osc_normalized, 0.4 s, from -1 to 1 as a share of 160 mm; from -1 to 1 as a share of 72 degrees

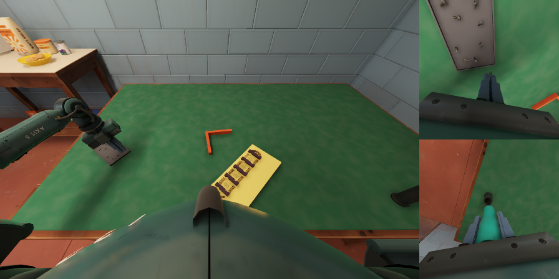R 279 -656 257, 0 0 -100, 81 59 0, 35. L 467 363 51, 0 -27 -96, 58 -78 22, 2. Base. Head 0 48. Camera 109 -1 504, 67 0 -74, 0 -100 0

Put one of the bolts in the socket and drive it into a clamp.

[0.072, 0.477, 0.047, 0.004, -0.001, 0.035, 0.98, -0.121, -0.427, 0.049, -0.203, -0.170, -0.361, 0.90, 0.000, 0.000, 0.000, 0.000, 0.000]
